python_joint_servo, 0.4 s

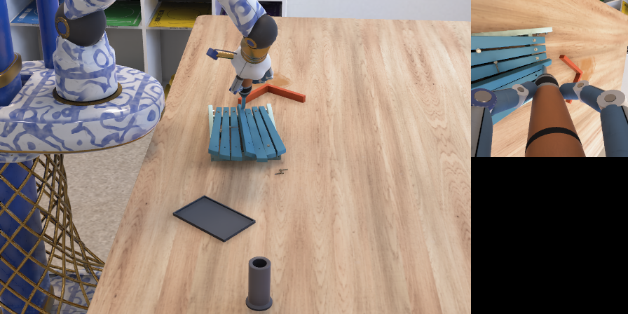R joints 35 35 31 117 30 52 -91, 420 100 158, -16 67 -73, 52 68 51, 29, tips 0 -25 145, 18 11 144, -17 13 144. Torso joints 529. Base. Camera 531 -1638 903, -7 87 -48, 100 8 0
arm.servo_j([0.609, 0.615, 0.536, 2.043, 0.517, 0.912, -1.582])
arm.gripper.move(0.029)
arm.move_thumb(0.000, -0.025, 0.145)
arm.move_index(0.018, 0.011, 0.144)
arm.move_middle(-0.017, 0.013, 0.144)
torso.move(0.529)
base.move(0.000, 0.000, 0.000)

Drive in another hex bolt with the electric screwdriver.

arm.servo_j([0.658, 0.696, 0.539, 2.011, 0.528, 0.955, -1.649])
arm.gripper.move(0.014)
arm.move_thumb(-0.001, -0.004, 0.135)
arm.move_index(-0.003, -0.002, 0.131)
arm.move_middle(0.004, -0.004, 0.130)
